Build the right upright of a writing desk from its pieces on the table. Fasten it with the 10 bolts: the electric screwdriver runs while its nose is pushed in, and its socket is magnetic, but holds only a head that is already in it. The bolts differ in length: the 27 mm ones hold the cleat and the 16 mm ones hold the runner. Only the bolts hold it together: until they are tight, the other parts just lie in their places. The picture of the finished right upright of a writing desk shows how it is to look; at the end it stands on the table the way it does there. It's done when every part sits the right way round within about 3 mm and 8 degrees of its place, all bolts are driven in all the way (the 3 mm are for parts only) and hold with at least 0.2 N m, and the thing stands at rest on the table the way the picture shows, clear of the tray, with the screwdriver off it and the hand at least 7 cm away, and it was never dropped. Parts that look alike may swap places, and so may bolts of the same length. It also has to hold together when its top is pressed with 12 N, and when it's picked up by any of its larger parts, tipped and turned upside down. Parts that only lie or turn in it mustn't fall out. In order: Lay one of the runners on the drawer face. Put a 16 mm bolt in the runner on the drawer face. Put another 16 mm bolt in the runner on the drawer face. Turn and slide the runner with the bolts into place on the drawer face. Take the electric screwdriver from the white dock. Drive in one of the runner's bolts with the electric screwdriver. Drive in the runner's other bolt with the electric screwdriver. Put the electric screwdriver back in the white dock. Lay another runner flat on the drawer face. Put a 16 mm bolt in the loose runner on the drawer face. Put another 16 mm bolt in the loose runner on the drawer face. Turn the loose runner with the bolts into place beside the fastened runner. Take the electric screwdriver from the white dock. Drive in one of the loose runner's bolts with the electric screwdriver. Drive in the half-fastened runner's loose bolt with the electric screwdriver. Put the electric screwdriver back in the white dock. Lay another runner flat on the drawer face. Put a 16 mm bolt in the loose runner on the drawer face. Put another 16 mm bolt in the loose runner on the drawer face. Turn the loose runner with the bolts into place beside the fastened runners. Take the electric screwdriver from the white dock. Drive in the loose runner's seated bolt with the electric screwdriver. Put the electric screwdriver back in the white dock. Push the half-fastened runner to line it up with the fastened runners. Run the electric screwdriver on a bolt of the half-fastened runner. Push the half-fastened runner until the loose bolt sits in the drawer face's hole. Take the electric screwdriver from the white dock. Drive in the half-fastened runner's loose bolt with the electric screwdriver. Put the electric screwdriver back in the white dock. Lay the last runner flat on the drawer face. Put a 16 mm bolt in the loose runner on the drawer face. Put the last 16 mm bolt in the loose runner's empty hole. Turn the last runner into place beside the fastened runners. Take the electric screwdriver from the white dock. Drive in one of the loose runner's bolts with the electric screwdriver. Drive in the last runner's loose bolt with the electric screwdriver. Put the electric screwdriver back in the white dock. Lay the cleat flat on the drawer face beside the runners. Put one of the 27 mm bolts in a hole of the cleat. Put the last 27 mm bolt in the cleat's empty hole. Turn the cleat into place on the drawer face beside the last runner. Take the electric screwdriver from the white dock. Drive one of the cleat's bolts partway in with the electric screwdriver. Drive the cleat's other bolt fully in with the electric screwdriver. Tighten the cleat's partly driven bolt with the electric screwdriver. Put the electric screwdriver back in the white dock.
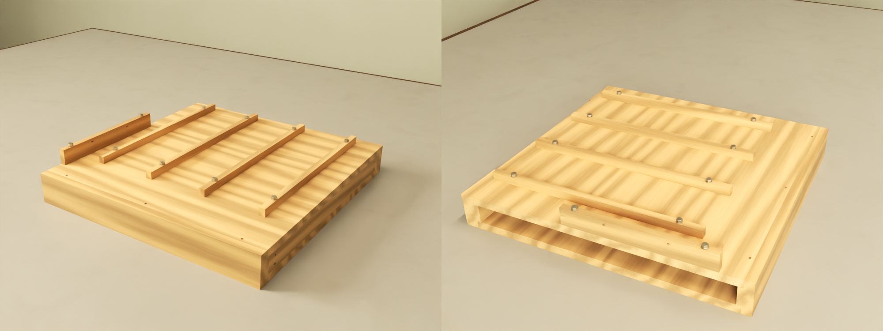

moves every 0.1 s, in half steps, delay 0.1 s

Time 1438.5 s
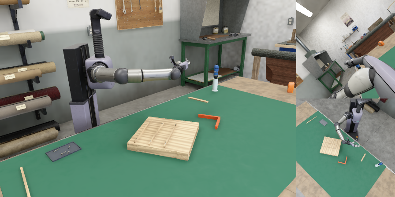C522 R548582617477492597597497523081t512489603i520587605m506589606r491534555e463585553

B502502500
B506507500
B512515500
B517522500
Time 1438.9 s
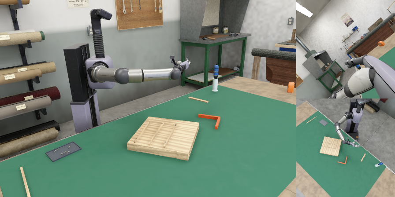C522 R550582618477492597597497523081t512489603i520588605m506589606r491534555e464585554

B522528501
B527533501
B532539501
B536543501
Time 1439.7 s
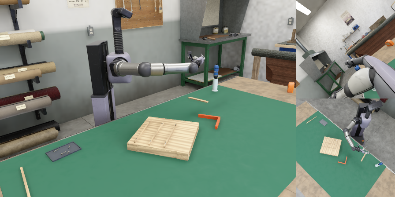C522 R581582650476492597597497523081t512489603i520588605m506589606r491534555e494585583

B544555501
B543554501
B542552501
B541550501
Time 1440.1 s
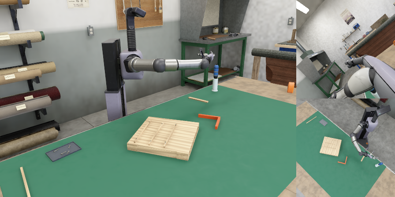C522 R603583672476492597597497524081t512489603i520588605m506589606r491534555e516585604

B539547501
B535544501
B531539501
B527533501
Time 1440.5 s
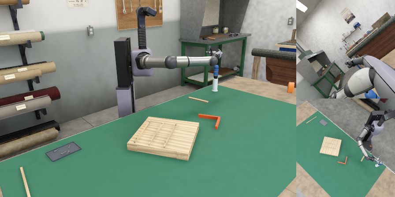C522 R622583690476492597597497524081t512489603i520588605m506589606r491534555e535585623

B523527500
B517521500
B512515500
B506508500
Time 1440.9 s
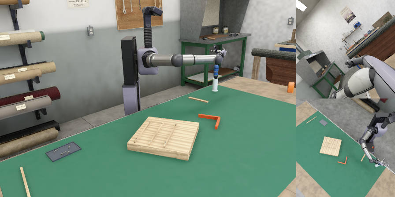C522 R632583700476492597597497524081t512489603i520588605m506589606r491534555e546585635

hold
hold
hold
R501500504
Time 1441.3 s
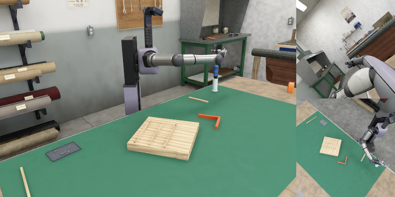C522 R632582701476492597597497524081t512489603i520588605m506589606r491534555e548585636

hold
hold
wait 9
R504500501
R508502501
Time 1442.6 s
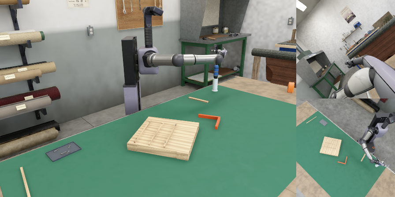C522 R633583701476492597597497524081t512489603i520588605m506589606r491534555e548585637

hold
hold
hold
hold
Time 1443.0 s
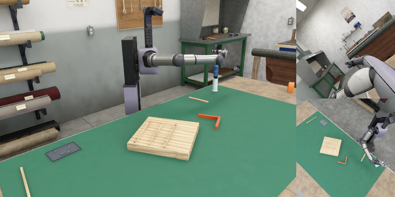C522 R634583701476492597597497524081t512489603i520588605m506589606r491534555e549586637

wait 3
Rt504502501i500501500
Rt526518502i500494500m499497499r500501503
Rt546544492i499485494m499490496r499504512
Rt545568475i500483488m499486492r498514525
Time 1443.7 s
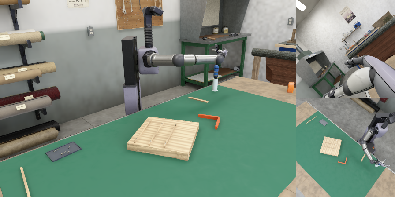C522 R634583701476492597597497524075t527498605i520584605m505587605r491534557e549586638

Rt519573463i500488486m499488491r498524527
Rt500551471i500497490r498525521
Rt491527483m500496496r499519509
Rt493510493i500499497m500497497r500511504
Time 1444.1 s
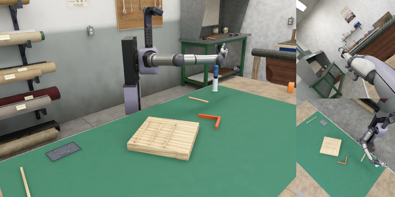C522 R634583701476492597597497524000t561573571i519569591m504573596r489558587e549586638

Rt495505497r500506501
Rr500503501
hold
hold
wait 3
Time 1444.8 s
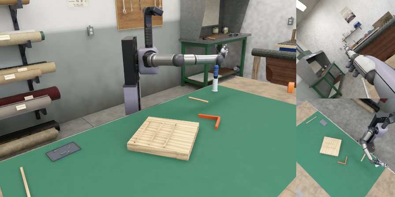C522 R634583701476492597597497524000t554580567i519567588m504570593r489566589e549586638

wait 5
R499502504
R497524508
R495550513
R494580517
R494600517
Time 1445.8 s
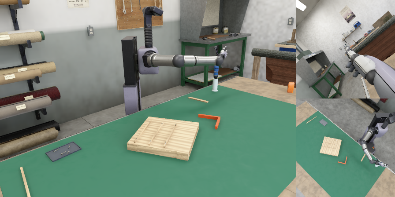C522 R634587702476492597597497524000t554580567i519567588m504570593r489566589e550587638

R493606514
R492602510
R493590508
R494578506
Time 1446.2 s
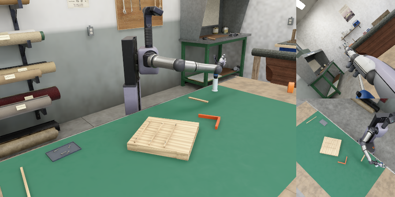C522 R633604704476492597597497524000t554580567i519567588m504570593r489566589e550594638

R489564507
R485552506
R477536505
R472524503
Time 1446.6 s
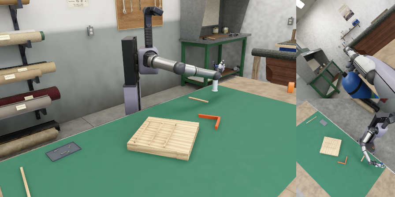C522 R631614705476492597597497524000t554580567i519567588m504570593r489566589e551600639

R470512502
R470504500
R475500500
R477500498
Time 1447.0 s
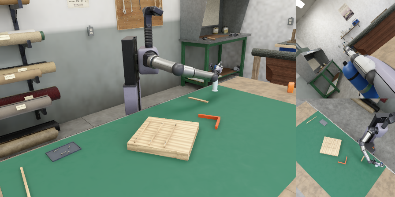C522 R627616705476492597597497524000t554580567i519567588m504570593r489566589e548601636

R480500497
R482500498
hold
hold
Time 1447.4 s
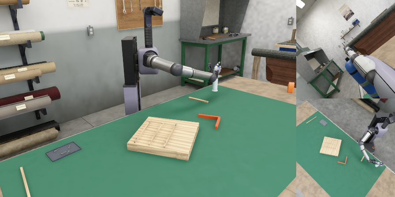C522 R624617704476492597597497524000t554580567i519567588m504570593r489566589e545601634

hold
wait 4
Ri500489494m500488494r501489494
hold
Ri500501500m500489493r500489493
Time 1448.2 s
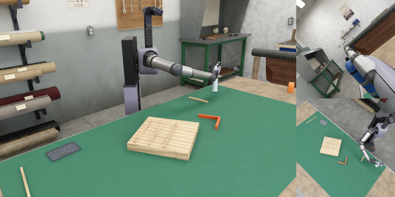C522 R624617704476492597597497524000t554580567i519565587m504568592r489564588e545601633

R501498504m500491492r499504503
R502498505m500491491
R504498508m500492491
R504498506i500495497m500498498r500497498
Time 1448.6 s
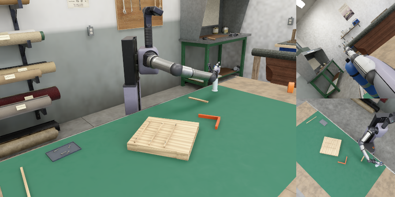C522 R624617704476492597597497524000t554580567i519565587m504554582r489559586e545601634

R504498506i500494496m500498497
R502498505i500493496m500497496r501494496
Ri499494496r501494496
R501498504i499494496m500496495r501494496
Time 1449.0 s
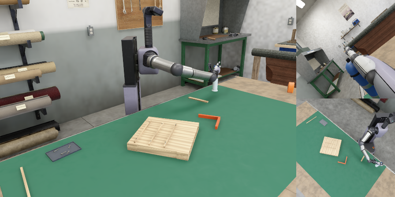C522 R625617705476492597597497524000t555580567i519560584m504552580r489556584e546601634

Ri500494496m500496495r500495496
Ri500496497r500496497
Ri500496497r500497497
Ri500496497m500497495r500497497
